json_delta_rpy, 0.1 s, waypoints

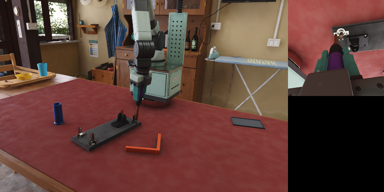R 341 92 918, -13 -17 -98, 98 -16 -10, 30. Camera 1125 572 1240, -82 -47 -33, -51 86 2

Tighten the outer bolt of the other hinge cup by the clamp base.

{"arm": {"position": {"x": -0.4, "y": 0.2, "z": -0.6}, "grip": 0.00}}
